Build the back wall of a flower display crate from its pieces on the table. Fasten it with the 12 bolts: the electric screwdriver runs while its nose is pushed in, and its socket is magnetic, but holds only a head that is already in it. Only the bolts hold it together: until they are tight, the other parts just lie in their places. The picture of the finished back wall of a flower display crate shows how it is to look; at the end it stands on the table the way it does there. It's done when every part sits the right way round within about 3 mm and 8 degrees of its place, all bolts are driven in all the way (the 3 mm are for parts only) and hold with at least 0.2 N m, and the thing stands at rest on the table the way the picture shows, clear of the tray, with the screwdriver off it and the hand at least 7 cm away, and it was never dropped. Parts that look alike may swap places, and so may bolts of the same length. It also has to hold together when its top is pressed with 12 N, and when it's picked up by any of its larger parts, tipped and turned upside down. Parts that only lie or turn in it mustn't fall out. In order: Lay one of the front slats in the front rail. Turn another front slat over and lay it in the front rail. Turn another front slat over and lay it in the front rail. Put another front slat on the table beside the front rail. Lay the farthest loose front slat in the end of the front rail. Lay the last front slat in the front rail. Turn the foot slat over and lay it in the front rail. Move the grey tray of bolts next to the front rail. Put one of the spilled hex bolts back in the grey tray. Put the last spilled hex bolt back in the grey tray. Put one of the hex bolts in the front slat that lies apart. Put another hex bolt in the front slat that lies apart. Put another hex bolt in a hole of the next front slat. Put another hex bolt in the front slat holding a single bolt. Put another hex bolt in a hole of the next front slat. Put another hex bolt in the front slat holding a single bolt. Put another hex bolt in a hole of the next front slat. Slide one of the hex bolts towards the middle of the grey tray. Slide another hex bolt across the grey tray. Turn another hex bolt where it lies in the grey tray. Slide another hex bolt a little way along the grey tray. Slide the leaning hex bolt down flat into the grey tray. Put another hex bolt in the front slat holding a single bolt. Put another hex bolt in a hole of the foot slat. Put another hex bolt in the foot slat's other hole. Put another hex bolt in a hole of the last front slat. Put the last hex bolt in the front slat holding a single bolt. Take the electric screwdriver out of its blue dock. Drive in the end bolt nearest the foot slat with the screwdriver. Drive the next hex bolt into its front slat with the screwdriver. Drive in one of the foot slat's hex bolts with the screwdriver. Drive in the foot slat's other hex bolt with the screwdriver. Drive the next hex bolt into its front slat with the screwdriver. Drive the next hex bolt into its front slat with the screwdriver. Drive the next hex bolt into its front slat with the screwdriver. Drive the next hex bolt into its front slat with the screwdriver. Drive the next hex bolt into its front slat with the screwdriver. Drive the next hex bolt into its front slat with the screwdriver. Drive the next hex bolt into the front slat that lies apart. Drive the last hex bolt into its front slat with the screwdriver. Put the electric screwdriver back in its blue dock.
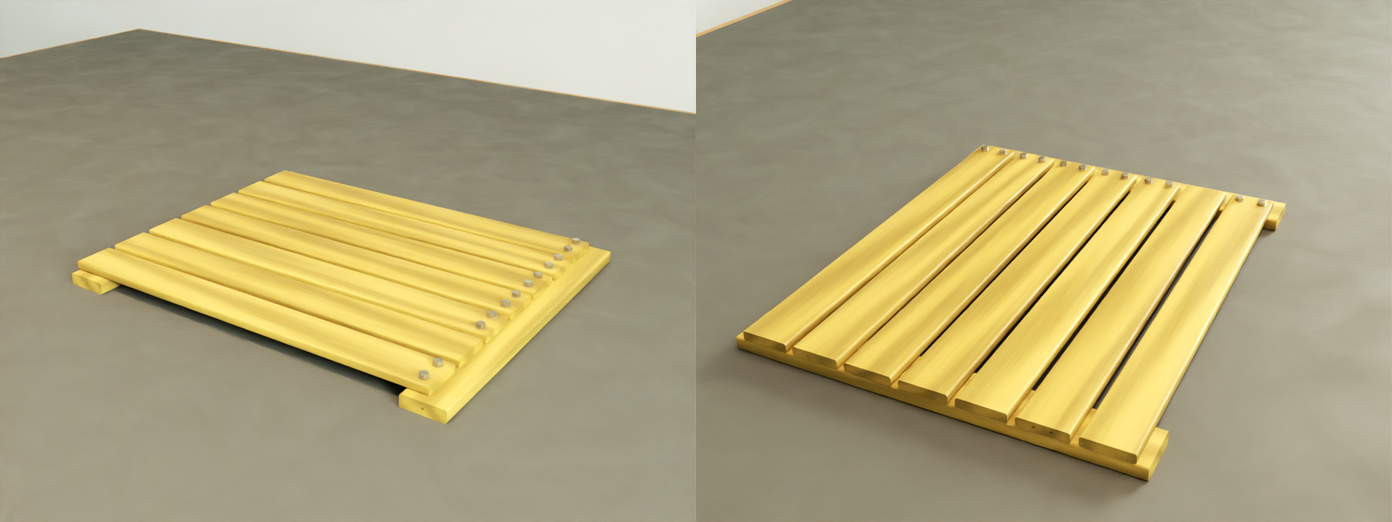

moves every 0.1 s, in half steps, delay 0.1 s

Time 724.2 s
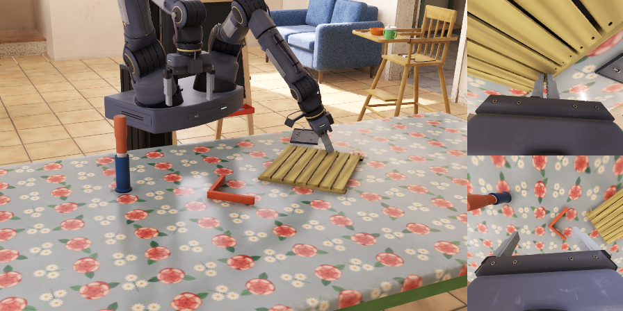C521 R472609636501600500587500549110e423522690 L583667703543590508485499599006e513558732

hold
hold
hold
hold
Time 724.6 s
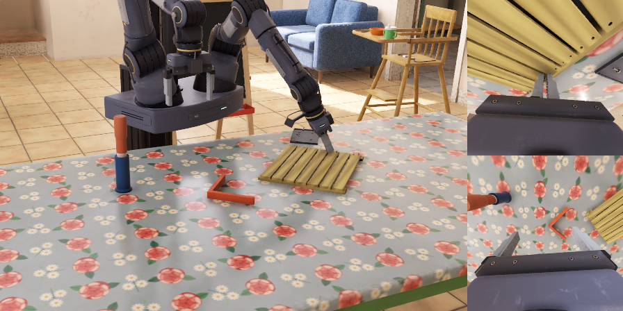C521 R472609636501600500587500549110e423522690 L583667703543590508485499599006e513558732

L500498503500500500515
L500498503500500500506
hold
hold
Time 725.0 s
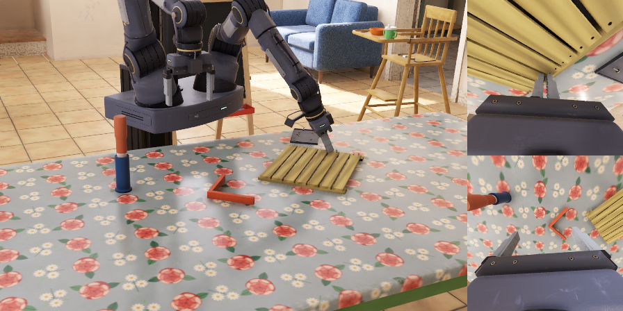C521 R472609636501600500587500549110e423522690 L583667704543590508485499599010e513558732

L499498502
L499492502
L496482502
L492468507499498502500
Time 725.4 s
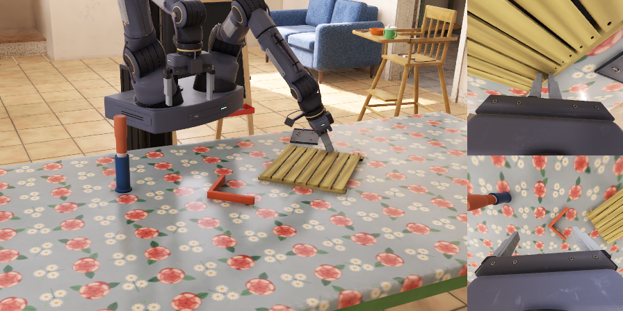C521 R472609636501600500587500549110e423522690 L583666703543590508485499599012e513557733

L487460511498494506504
L485458517497488515500
L482464524494480525500
L483474537490472535500
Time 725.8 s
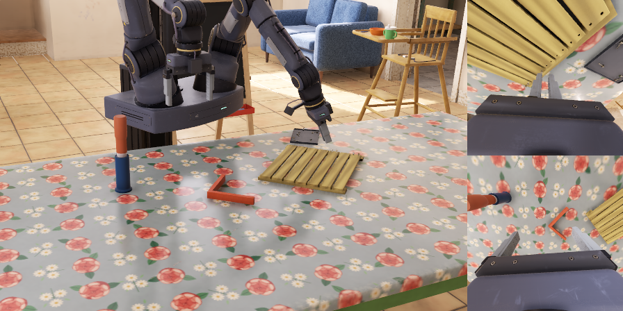C521 R472609636501600500587499549110e423522690 L580658706536593508479499598012e514551737

L481482546486464542500
L481490550482460549500
L481494550476456549500
L482498551470456548500
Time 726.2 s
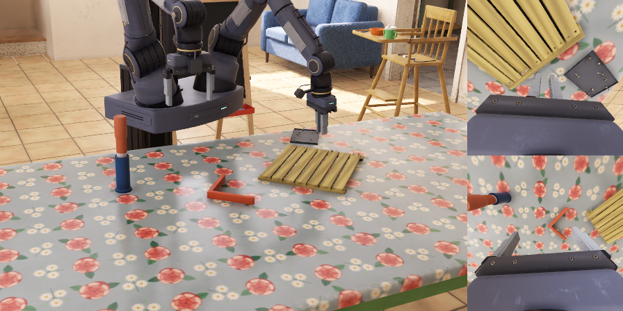C521 R473609636501600500587499549110e423522690 L576655715505600503454500589016e528543749

L482502551466456547500
L483504550462456544500
L486506549460456540500
L489508546457456538500
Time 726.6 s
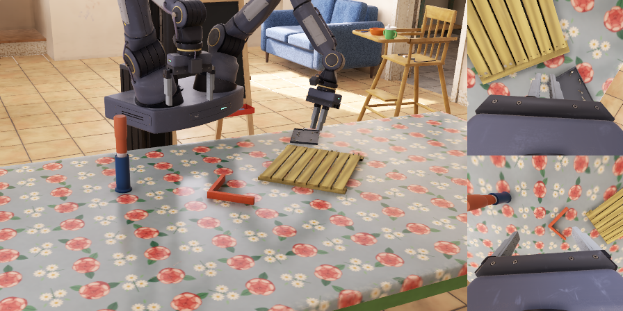C521 R473609636501600500587499549110e423522690 L572656725476594475428500570016e546540769

L493512540455456534500
L496516539454456529500
L497520538456460522500
L498524533463468517500
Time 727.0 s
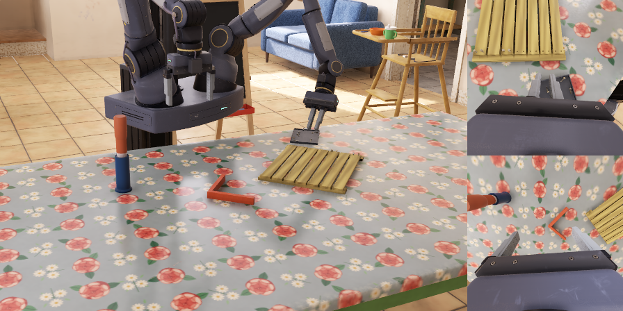C521 R473609636501600500587499549110e423522690 L571658733470573439410500544016e561545793

L501526526472476512500
L501524516481484506500
L500520507490490503500
L498514503496496502500
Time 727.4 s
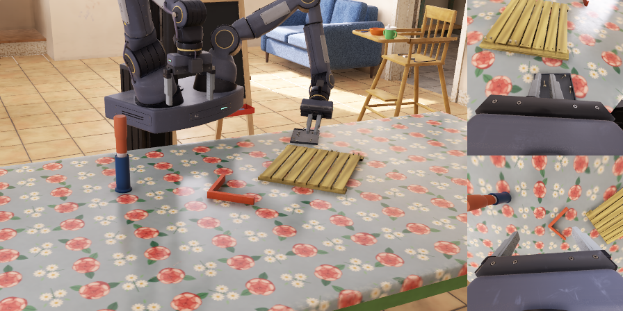C521 R473609636501600500587500549110e423522690 L571664737477558422404500529016e569556809

L499510502
hold
hold
hold
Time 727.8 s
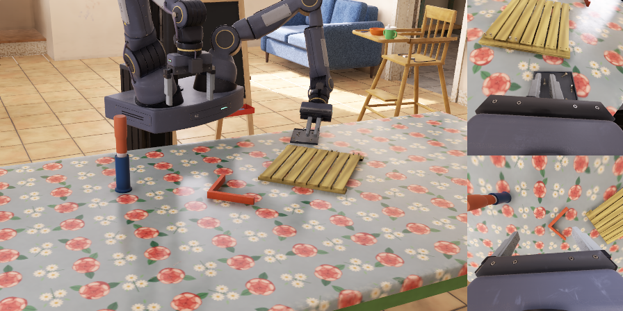C521 R473609636501600500587500549110e423522690 L571666737477558422404500528016e571559810

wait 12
L497500500500500500497
L499502502500498500500
L499506502498494499507
L499508502498494499500
L499508502500494500500
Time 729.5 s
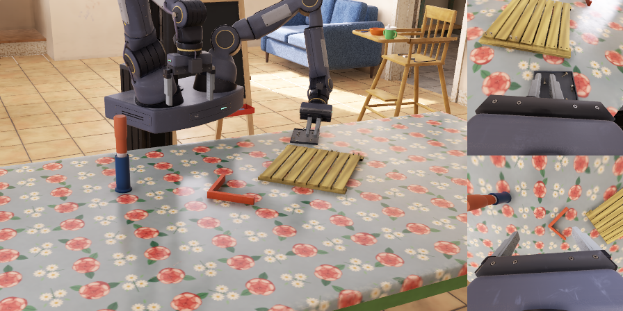C521 R473609636501600500587500549110e423522690 L571666737479557421403500526013e571560811

L499506502
L499506502
L499506502
L499506502
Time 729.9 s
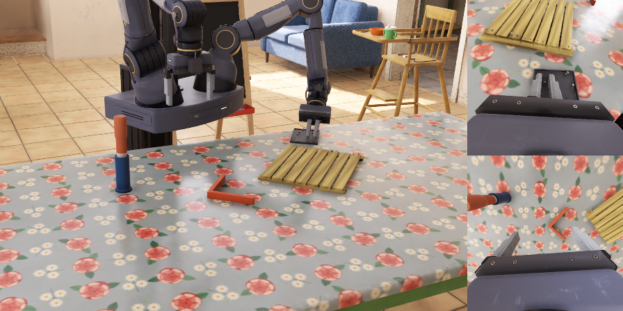C521 R473609636501600500587500549110e423522690 L571668738481557420403500523013e572562812

L499504502
L497504500
L499498502
hold
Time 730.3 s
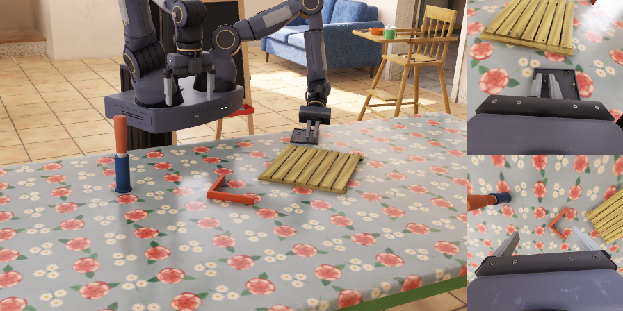C521 R473609636501600500587500549110e423522690 L571669738481557420403500523013e572563812

hold
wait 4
L497500500500500500487
hold
hold
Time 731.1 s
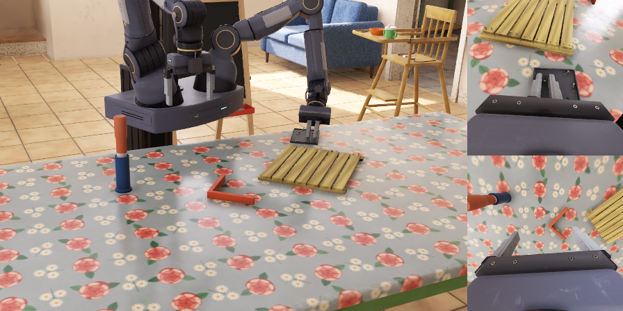C521 R473609636501600500587500549110e423522690 L571669738481557420403500523013e572562812

L500498500
hold
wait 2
L499494502
L499488502
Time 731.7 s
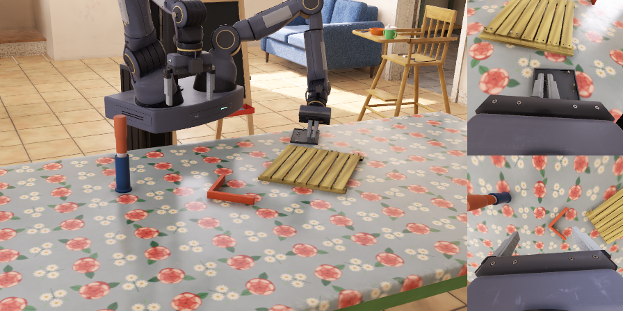C521 R473609636501600500587500549110e423522690 L571669738481557420403500523006e572562812

L499482502
L498482499
L498486499
hold
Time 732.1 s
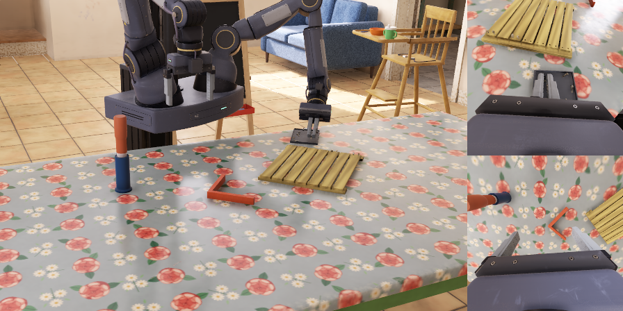C521 R473609636501600500587500549110e423522690 L571666738481558421403500523006e571560812

hold
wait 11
L499496502
L497492500501502498500
L496486495508508496500
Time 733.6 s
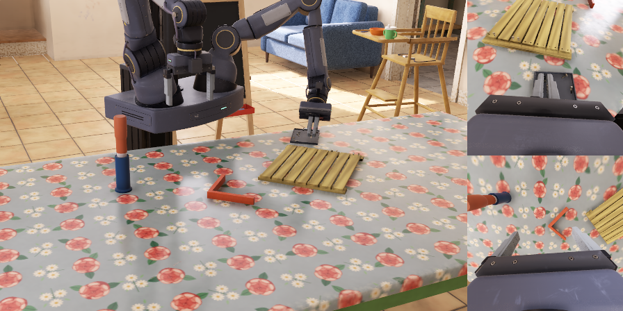C521 R473609636501600500587500549110e423522690 L571665737481557420403500523006e570559812

L495482489516514495500
L497480480526524492500
L496478475534532488500
L495478469540538482500
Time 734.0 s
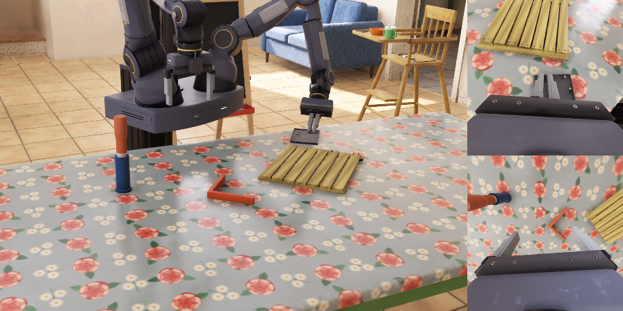C521 R473609636500600500587500549110e423522690 L571662735475566429406500533006e567552804

L496482468544540478500
L502486464545542473500
L506490465542542469500
L507494463540544465500
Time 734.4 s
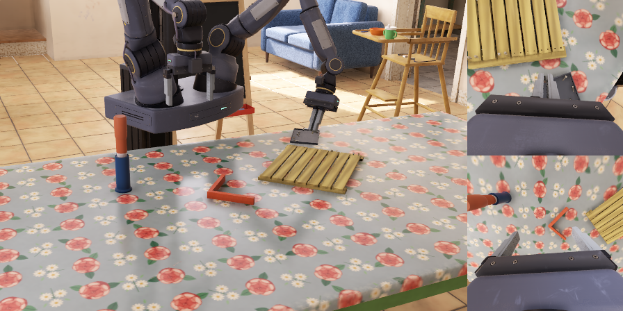C521 R473609636500600500587500549110e423522690 L571658728471588461419500559006e554542780

L506496462538544461500
L507498460534544460500
L511500458531544458500
L514506458528544456500
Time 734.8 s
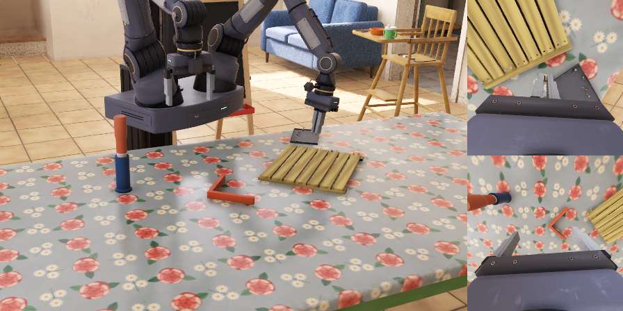C521 R473609636501600500587500549110e423522690 L573657720489599494441499581006e539541759

L514510458524544453500
L515510459518540456500
L512512459514536458500
L510514470509528467500
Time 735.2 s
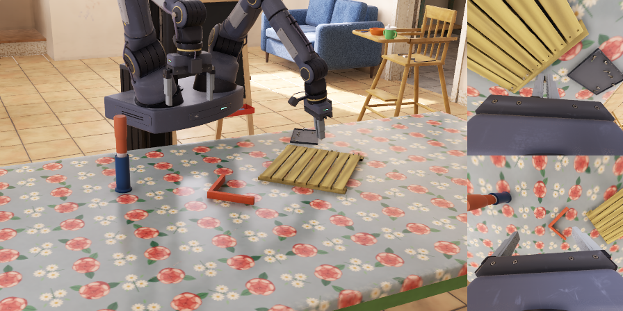C521 R472609636501600500587500549110e423522690 L576659711522597510468498595006e522546743

L507518478506522475500
L505520489502514484500
L502520497
L500516503
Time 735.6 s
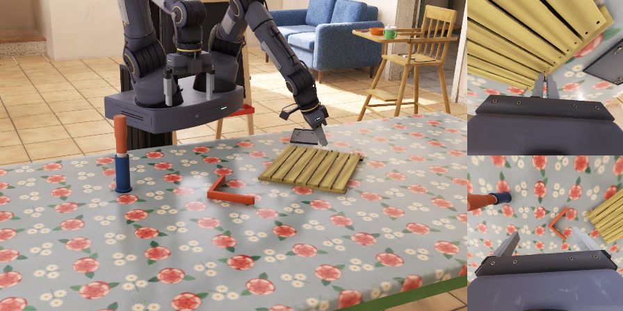C521 R472609636501600500587500549110e423522690 L578663705542590509484497599006e511553734

L500510503
hold
hold
hold
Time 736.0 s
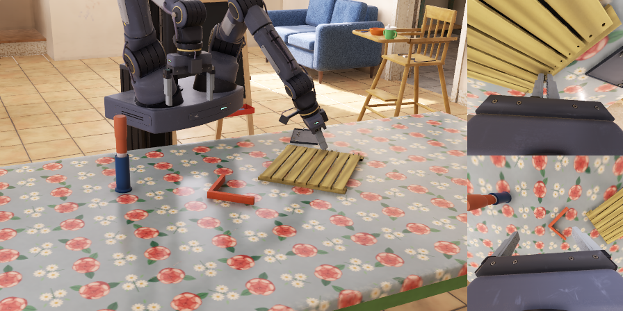C521 R472609636501600500587499549110e423522690 L578665705542590509484498599006e511555733

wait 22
L500498503
L502498504
hold
hold
L500500503
hold
hold
hold
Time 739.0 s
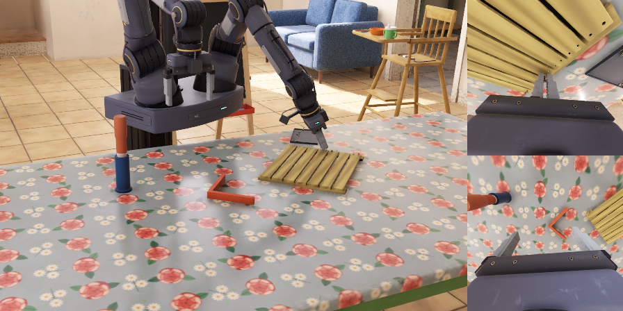C521 R472609636501600500587500549110e423522690 L578665705542590509484498599006e511555733

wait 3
L499502502
L500506500
L500508500
L500506503
L500504503
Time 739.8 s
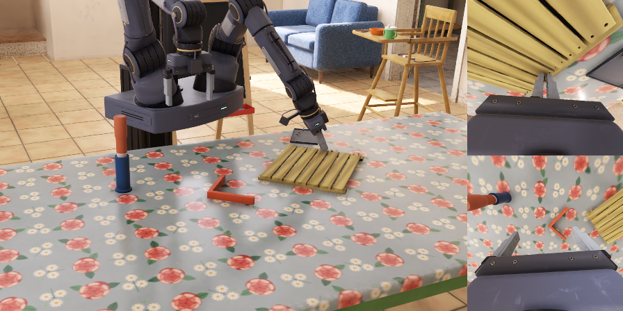C521 R472609636501600500587500549110e423522690 L578666705542590509484498599006e511556733

L499504502
L499506502
L499508502
L500500503
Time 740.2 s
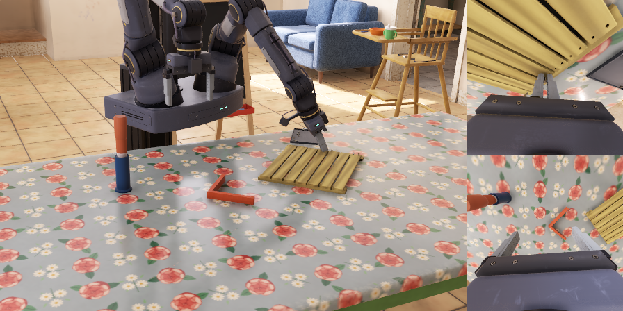C521 R472609636501600500587499549110e423522690 L578667705543590509484498599006e511556733

hold
hold
hold
L499500502
hold
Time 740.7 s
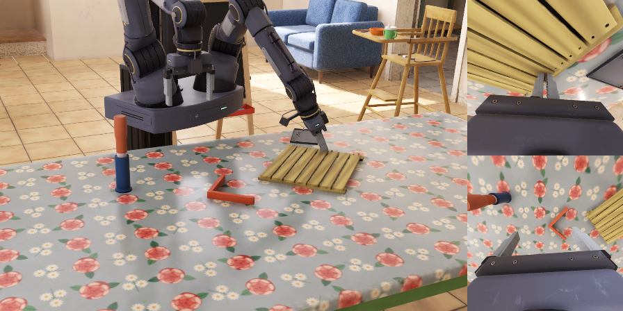C521 R472609636501600500587500549110e423522690 L578667705542590509484498599006e511556733

hold
hold
hold
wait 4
L499500502500500500514
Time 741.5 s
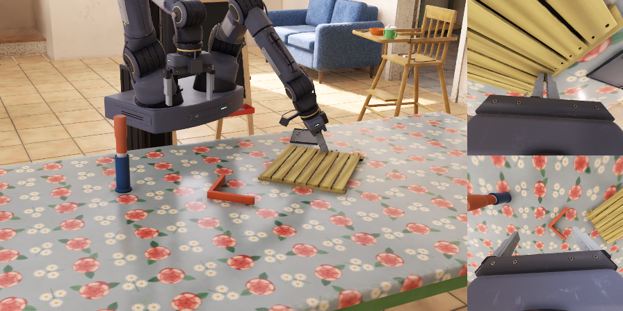C521 R472609636501600500587499549110e423522690 L578667705543590509484498599006e511556733

L499500502500500500506
hold
hold
hold
hold
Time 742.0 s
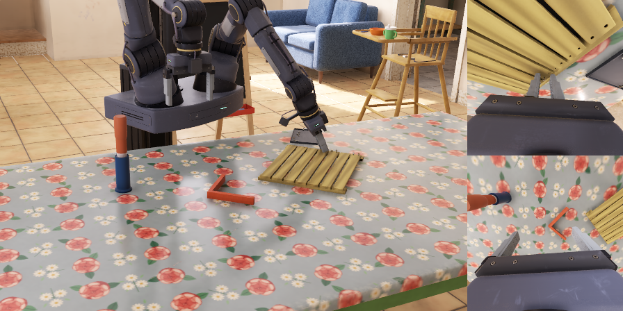C521 R472609636501600500587499549110e423522690 L578667705543590509484497599020e511556733

hold
hold
L499496504
L498490506
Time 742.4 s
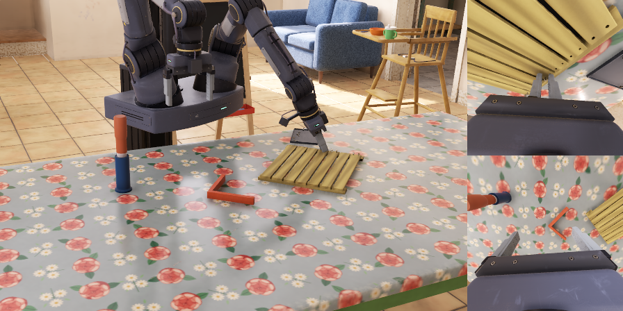C521 R472609636501600500587499549110e423522690 L578667705543590509484498599012e511556733

L495478506
L491466508499498502500
L487460515498492509504
L482456524497484518500
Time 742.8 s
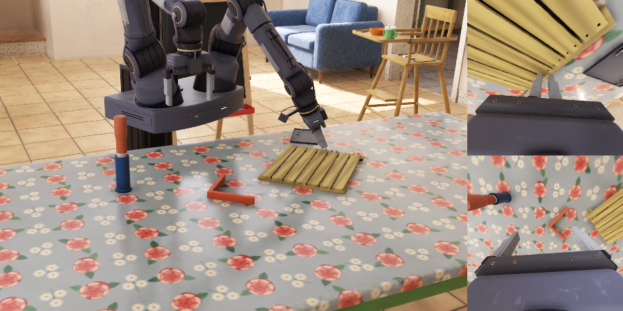C521 R472609636501600500587499549110e423522690 L577663706542590509484498599012e510553734

L479460542493474527500
L477468558487466538500
L476474569482458544500
L474482570477454548500
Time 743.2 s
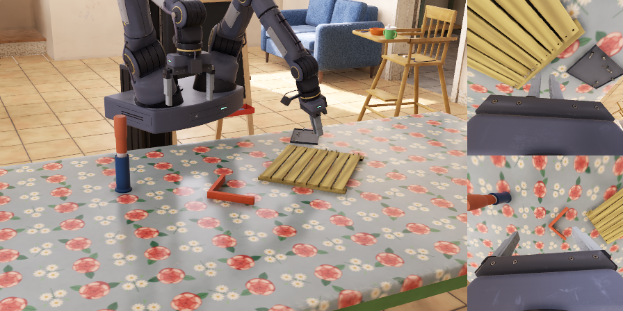C521 R472609636501600500587499549110e423522690 L573655714523597510468498595016e518542745

L472488572473450547500
L476496569470450545500
L479500569465452541500
L483502567462452539500
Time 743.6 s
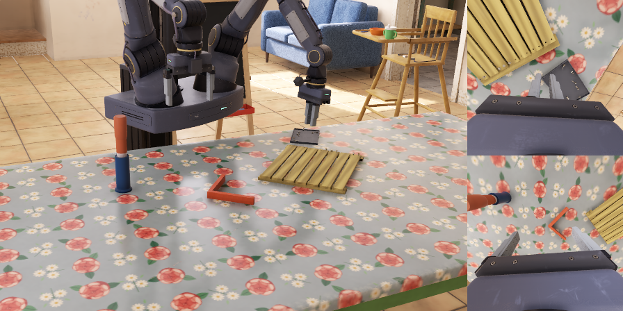C521 R473609636501600500587499549110e423522690 L567653728490599493437499578016e535534765

L484504565458452536500
L486510567454450533500
L490518565454452526500
L492522561455454521500
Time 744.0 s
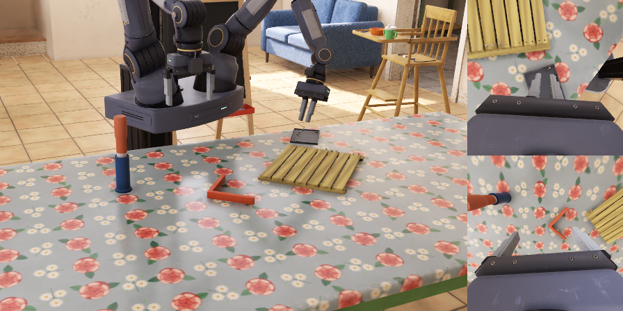C521 R473609636501600500587499549110e423522690 L564654741473586457414499552016e551535792

L496526556457458515500
L498530550462464512500
L498530540471472506500
L498528526480482503500e527552545
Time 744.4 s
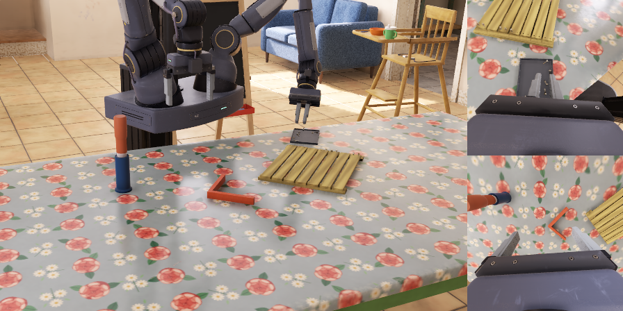C521 R473609636501600500587500549110e423522690 L563659753482565426403500523016e562546817

L498524516489490502500
L500518507
L499510504
L499504502
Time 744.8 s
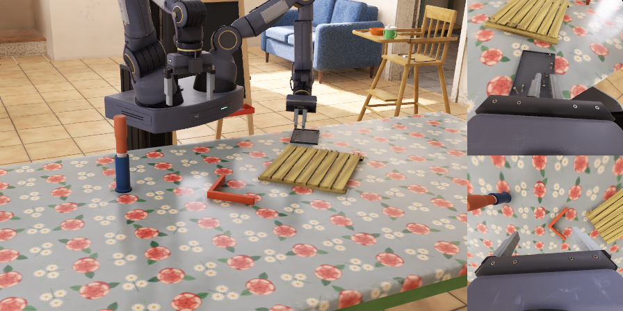C521 R473609636501600500587500549110e423522690 L563664757488557419401500514016e566555823

hold
hold
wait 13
L499500502500500500497
L500504503500496500500
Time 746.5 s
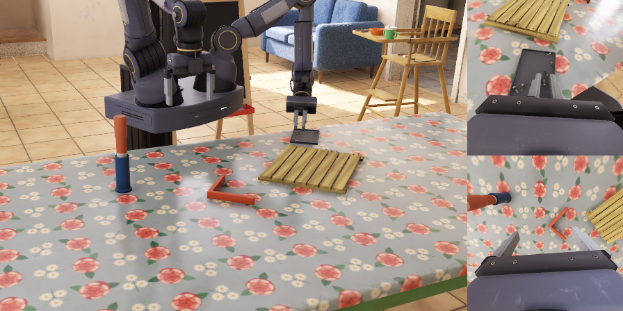C521 R473609636501600500587500549110e423522690 L563665757488558419401500515016e566555823

L499508504500494500507
L498510503500494500500
L498510503498496499500
L499510502
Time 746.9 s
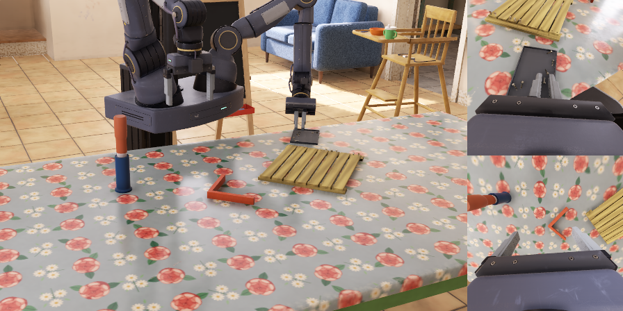C521 R473609636501600500587500549110e423522690 L563667757491558419401500511013e567557824

L500506500500498500500
L500506500
L499506502
L499506502
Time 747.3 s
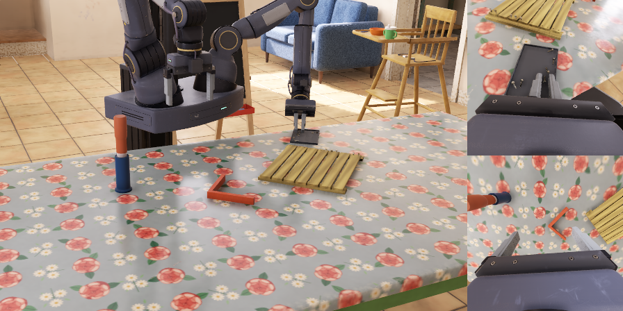C521 R473609636501600500587500549110e423522690 L563669757492557419401500510013e568559825

L499506502
L499498502
hold
hold
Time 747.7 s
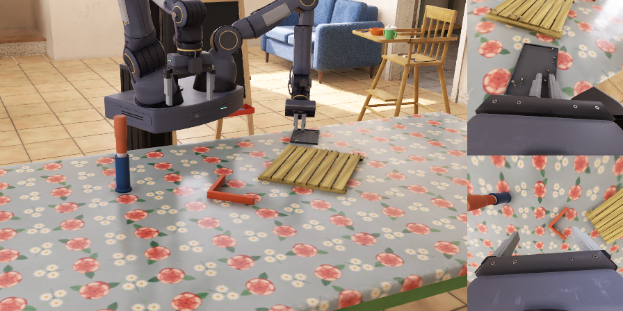C521 R473609636501600500587500549110e423522690 L563669757492557418401500510013e568560825

hold
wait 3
L497500500500500500487
hold
hold
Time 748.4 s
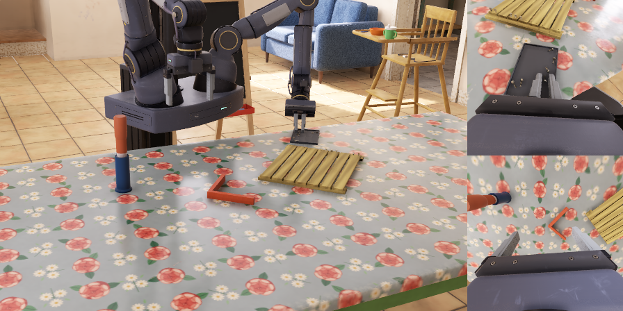C521 R473609636501600500587500549110e423522690 L563669757492557419401500510013e568560825

hold
hold
L500496500
L500490503
L499484502
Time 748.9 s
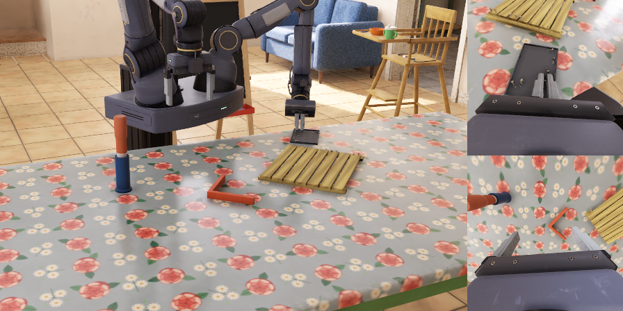C521 R473609636501600500587500549110e423522690 L563668757492557419401500510006e568559825

L499482502
L500486500
L500492500
hold
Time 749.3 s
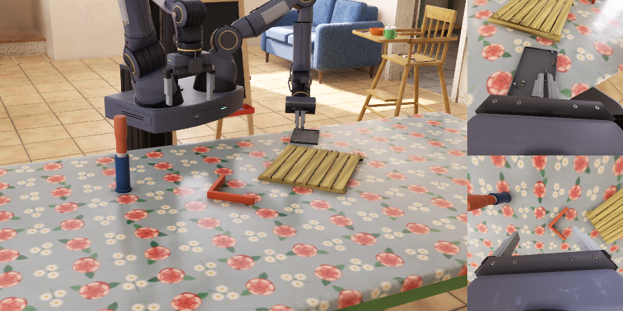C521 R473609636501600500587500549110e423522690 L563666757492558419401500510006e566556825

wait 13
L497496500
L497492498501502498500
L498486493506506499500
L499480484513512499500
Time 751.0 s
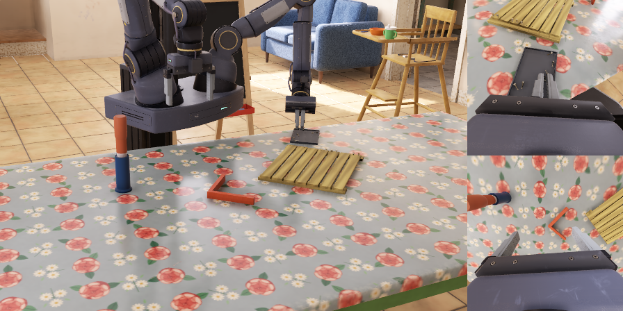C521 R473609636501600500587500549110e423522690 L563665757491558419401500511006e566555825

L500476473522520497500
L500474460532532494500
L501472451538538488500
L502474447543544485500
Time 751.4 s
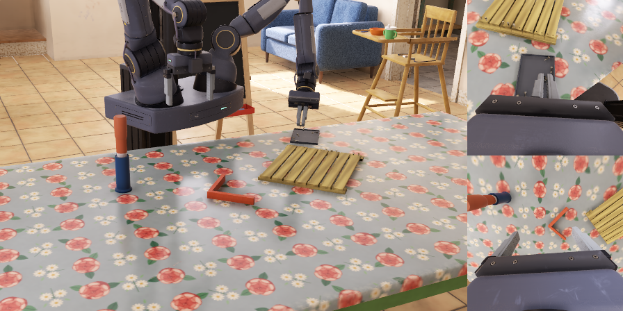C521 R473609636500600500587500549110e423522690 L563661752482569430403499525006e562546813

L503478445544546480500
L507484443545546476500
L511490441543546472500
L509492440541548468500
